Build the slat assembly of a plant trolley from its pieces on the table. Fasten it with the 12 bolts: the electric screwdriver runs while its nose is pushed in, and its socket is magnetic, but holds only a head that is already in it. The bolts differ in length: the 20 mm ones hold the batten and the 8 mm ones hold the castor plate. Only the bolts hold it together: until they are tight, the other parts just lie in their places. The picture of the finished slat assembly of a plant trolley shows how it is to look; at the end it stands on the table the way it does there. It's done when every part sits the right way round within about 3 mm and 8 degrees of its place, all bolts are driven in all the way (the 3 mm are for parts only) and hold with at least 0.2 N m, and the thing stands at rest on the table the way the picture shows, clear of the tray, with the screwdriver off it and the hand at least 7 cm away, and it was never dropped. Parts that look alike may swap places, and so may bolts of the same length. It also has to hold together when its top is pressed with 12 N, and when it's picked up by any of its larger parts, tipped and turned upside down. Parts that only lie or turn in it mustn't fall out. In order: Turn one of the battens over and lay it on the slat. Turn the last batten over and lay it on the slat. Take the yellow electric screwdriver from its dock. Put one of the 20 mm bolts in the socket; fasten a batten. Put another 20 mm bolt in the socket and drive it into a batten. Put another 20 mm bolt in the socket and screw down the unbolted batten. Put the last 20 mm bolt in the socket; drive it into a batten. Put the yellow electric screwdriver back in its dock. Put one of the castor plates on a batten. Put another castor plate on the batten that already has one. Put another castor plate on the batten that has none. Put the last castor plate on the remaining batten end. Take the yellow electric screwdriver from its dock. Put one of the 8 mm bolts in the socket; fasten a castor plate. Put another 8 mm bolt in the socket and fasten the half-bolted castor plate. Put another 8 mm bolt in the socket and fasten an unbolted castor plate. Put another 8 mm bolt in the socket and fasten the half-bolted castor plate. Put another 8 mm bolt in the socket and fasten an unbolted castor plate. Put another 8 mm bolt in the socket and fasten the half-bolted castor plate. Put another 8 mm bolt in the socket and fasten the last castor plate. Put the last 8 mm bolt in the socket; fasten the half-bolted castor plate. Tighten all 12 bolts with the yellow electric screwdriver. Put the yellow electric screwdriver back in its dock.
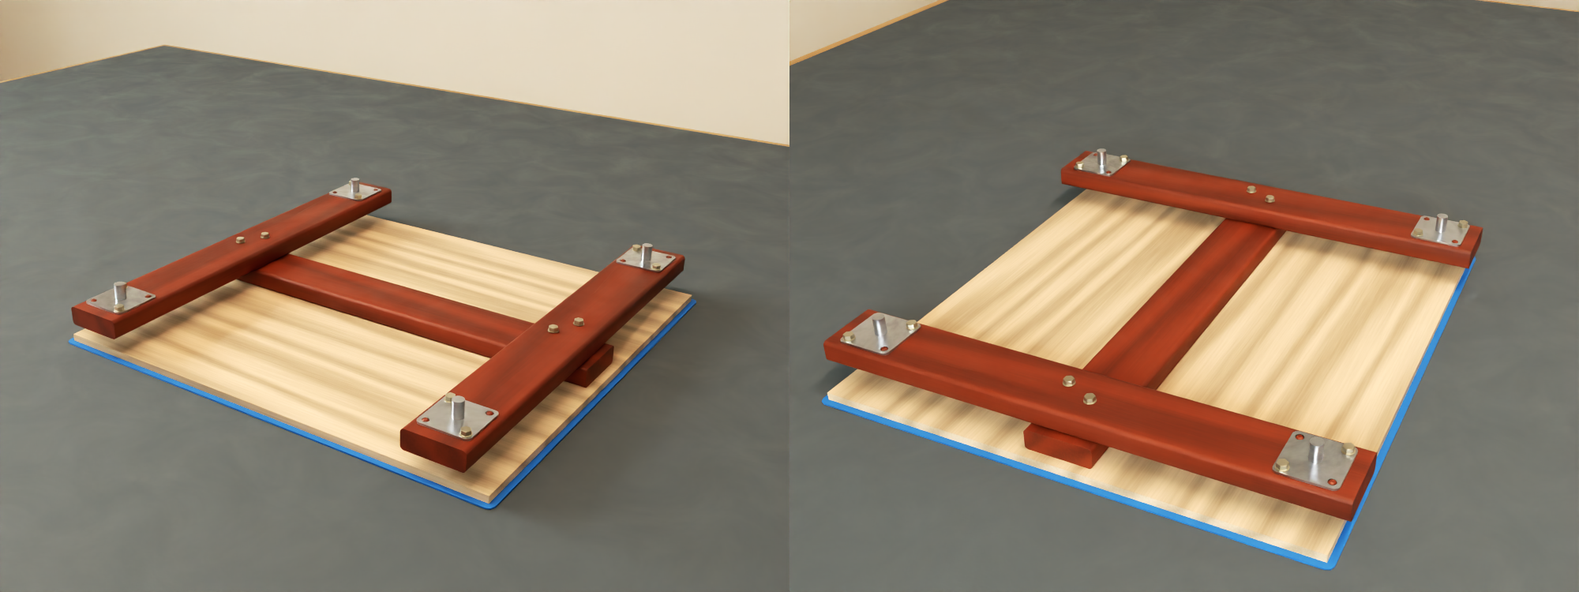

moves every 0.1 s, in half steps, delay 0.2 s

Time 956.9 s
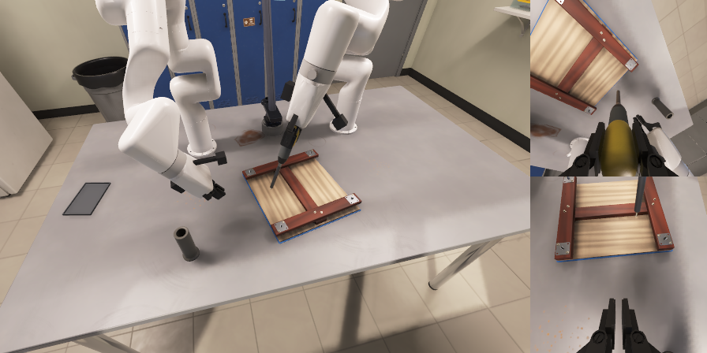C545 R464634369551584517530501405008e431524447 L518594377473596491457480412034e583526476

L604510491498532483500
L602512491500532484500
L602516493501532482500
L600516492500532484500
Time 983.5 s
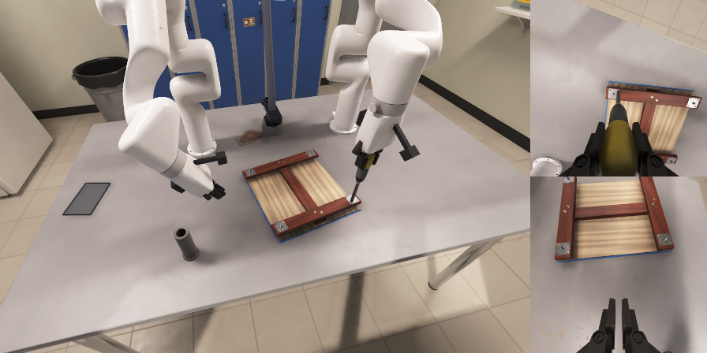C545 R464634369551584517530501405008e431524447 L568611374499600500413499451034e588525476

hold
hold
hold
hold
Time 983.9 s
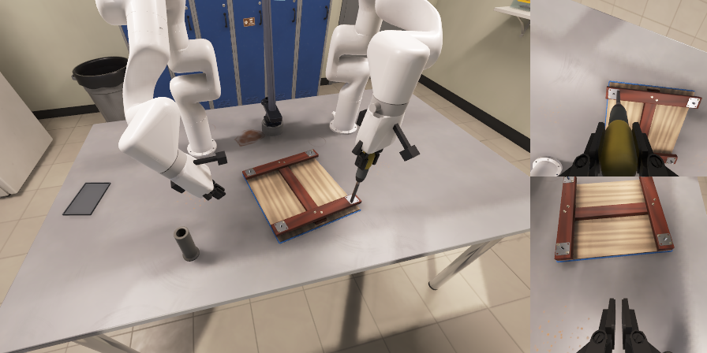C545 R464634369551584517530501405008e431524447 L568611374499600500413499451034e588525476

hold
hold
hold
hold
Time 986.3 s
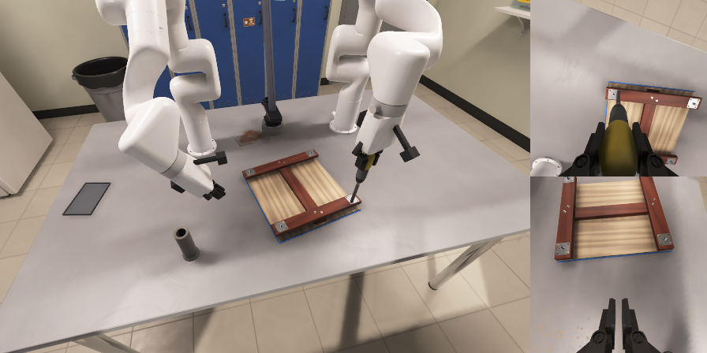C545 R464634369551584517530501405008e431524447 L568611374499600500413499451034e588525475

hold
hold
hold
hold
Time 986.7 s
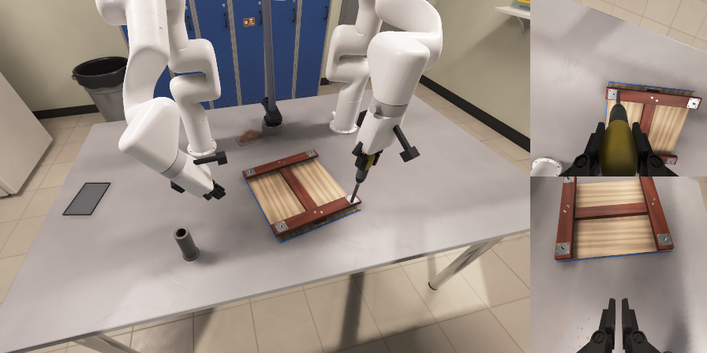C545 R464634369551584517530501405008e431524447 L568611374499600500413499451034e588525475

hold
hold
hold
hold
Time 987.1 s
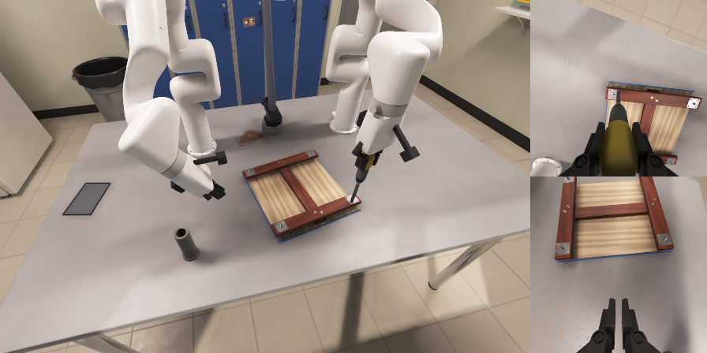C545 R464634369551584517530501405008e431524447 L568611374499600500413499451034e588525475

hold
hold
hold
hold
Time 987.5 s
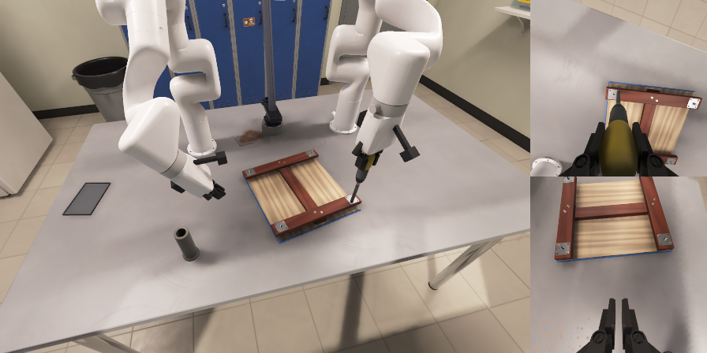C545 R464634369551584517530501405008e431524447 L568611374499600500413499451034e588525475

L499502502
hold
L498502501
hold
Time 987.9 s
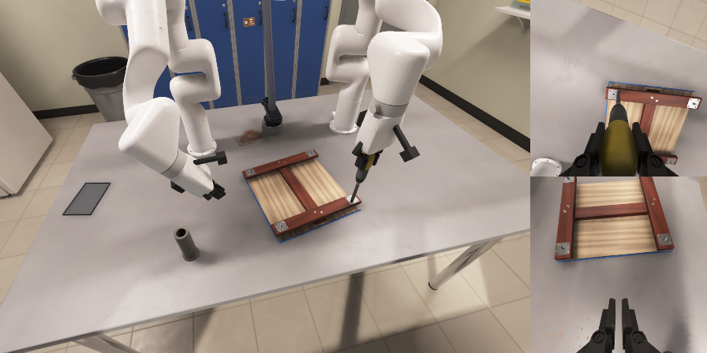C545 R464634369551584517530501405008e431524447 L568611374499600499413499451034e588525476

hold
L500502500
L502502499
hold
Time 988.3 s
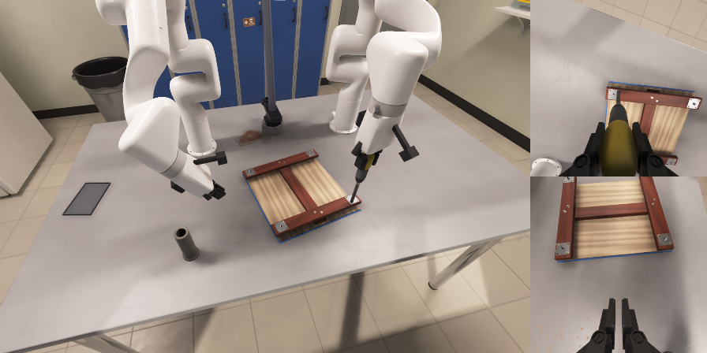C545 R464634369551584517530501405008e431524447 L568611374499600499413499451034e588525476

L504502501
hold
L501502502
L499502502
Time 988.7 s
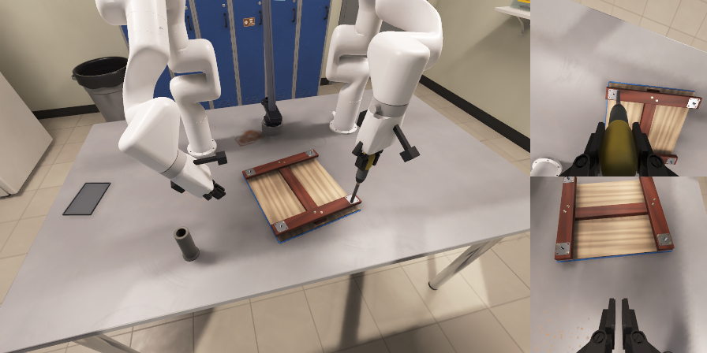C545 R464634369551584517530501405008e431524447 L569611374499600499413499451034e588525476

L498502501
L498502499
L498508499
L500512500
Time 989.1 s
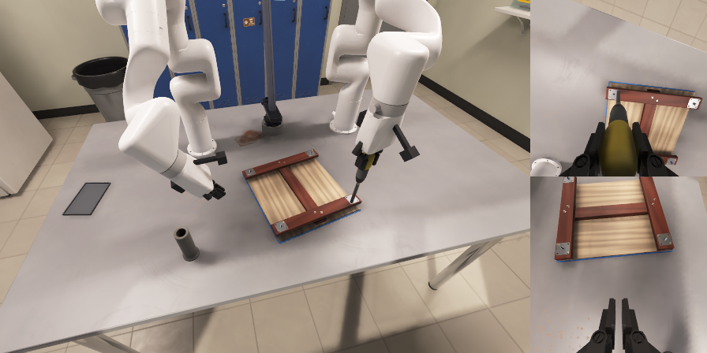C545 R464634369551584517530501405008e431524447 L568611374499600499413499451034e588525476

L499514502
L499514502
hold
hold
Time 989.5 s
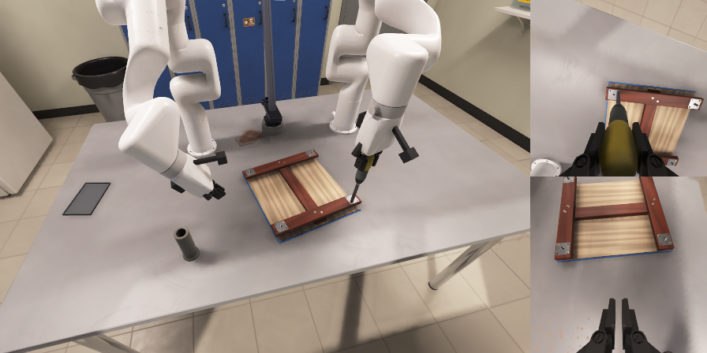C545 R464634369551584517530501405008e431524447 L568612374499600499413499451034e588525475

L501512502
hold
hold
hold
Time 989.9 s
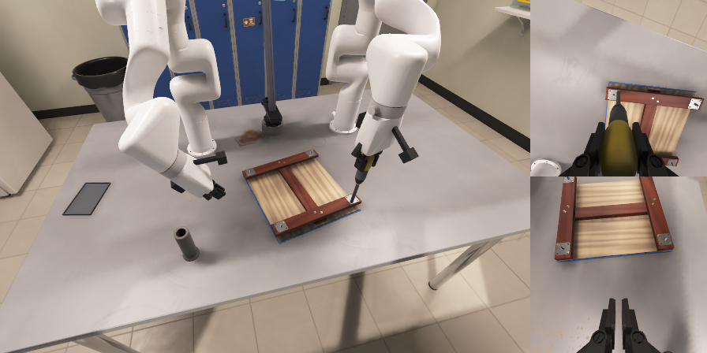C545 R464634369551584517530501405008e431524447 L568612374499600499413499451034e588525476

hold
hold
hold
hold
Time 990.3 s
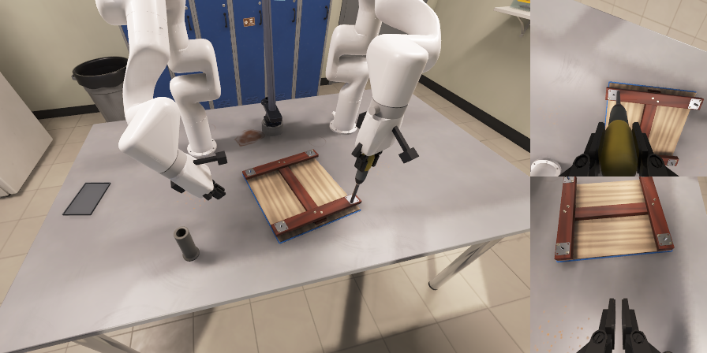C545 R464634369551584517530501405008e431524447 L569613374499600499413499451034e588525476

hold
L499512502
hold
hold
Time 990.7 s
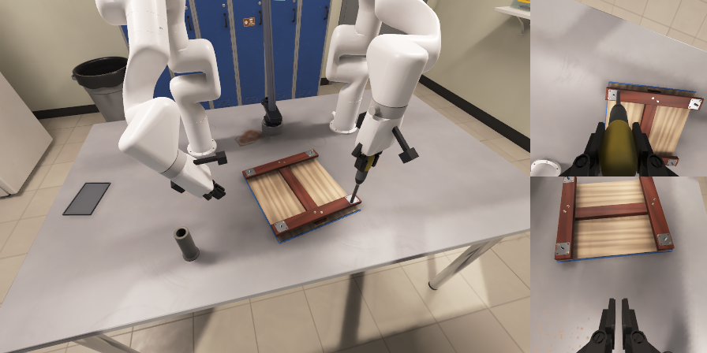C545 R464634369551584517530501405008e431524447 L569613374499600499413499451034e588525476

hold
hold
L499512502
hold
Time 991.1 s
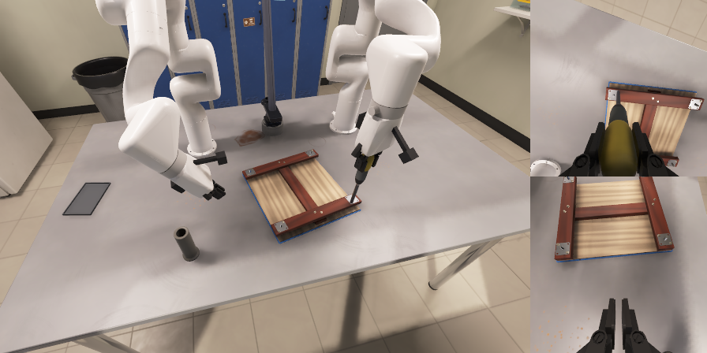C545 R464634369551584517530501405008e431524447 L568613374499600499413499451034e588525476

hold
hold
hold
hold
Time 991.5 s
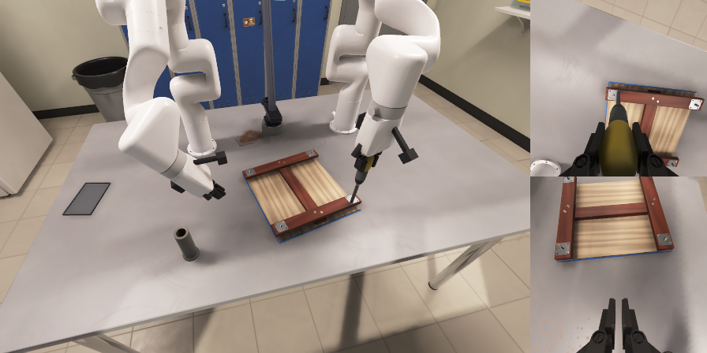C545 R464634369551584517530501405008e431524447 L568613374499600499413499451034e588525475

hold
hold
hold
hold
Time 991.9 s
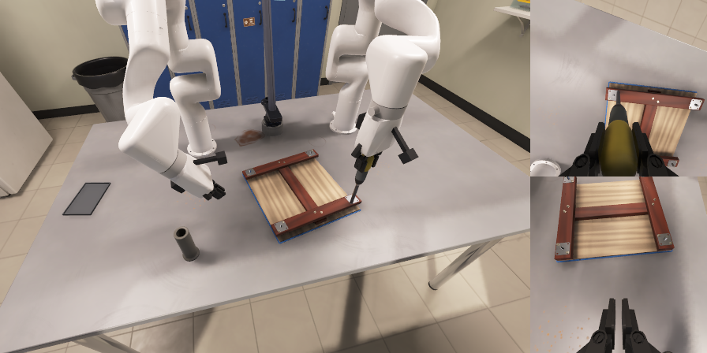C545 R464634369551584517530501405008e431524447 L568613374499600499413499450034e588525475

hold
hold
hold
hold
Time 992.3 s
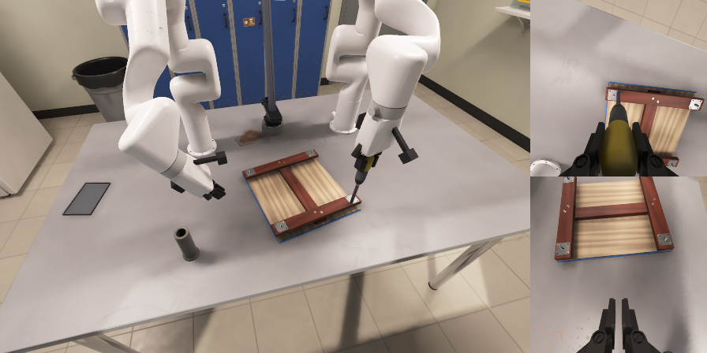C545 R464634369551584517530501405008e431524447 L568613374499600499413499451034e588525475

hold
hold
hold
hold
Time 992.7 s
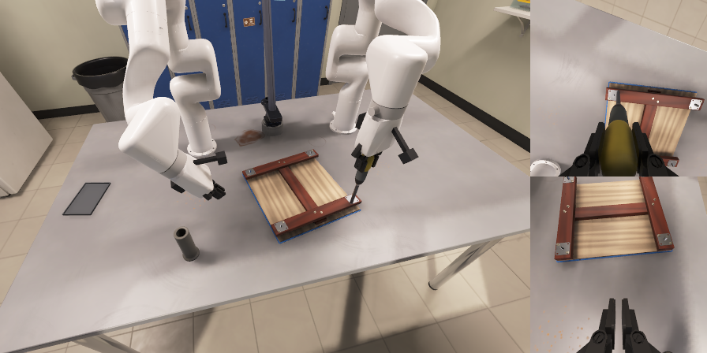C545 R464634369551584517530501405008e431524447 L568613374499600499413499451034e588525475

hold
hold
hold
hold
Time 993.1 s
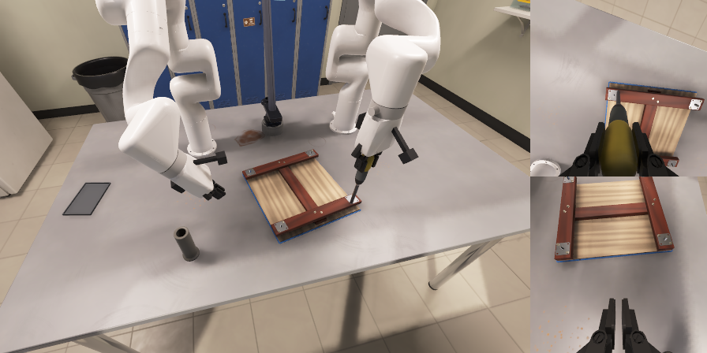C545 R464634369551584517530501405008e431524447 L568613374499600499413499451034e588525475

hold
hold
hold
hold
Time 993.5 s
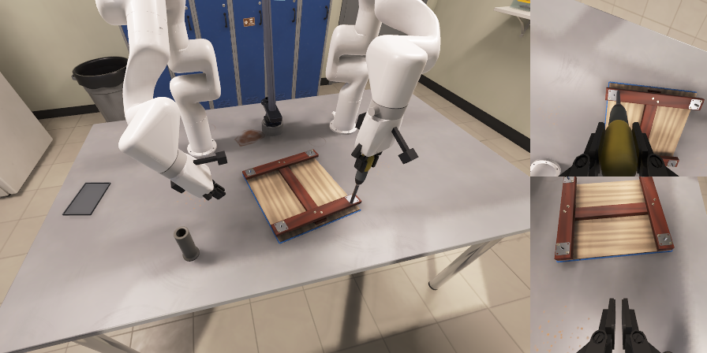C545 R464634369551584517530501405008e431524447 L568613374499600499413499451034e588525475

hold
hold
hold
hold
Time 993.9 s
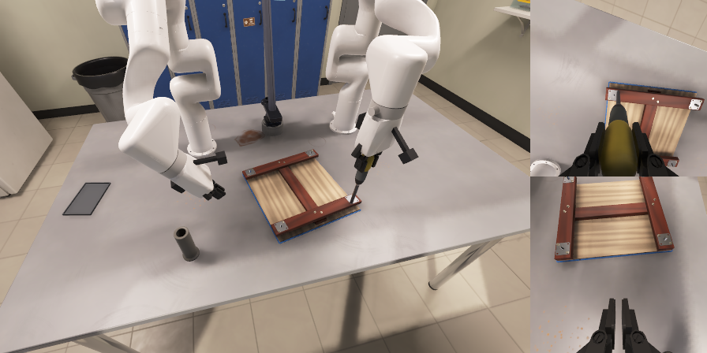C545 R464634369551584517530501405008e431524447 L568613374499600499413499451034e588525475

hold
hold
hold
hold
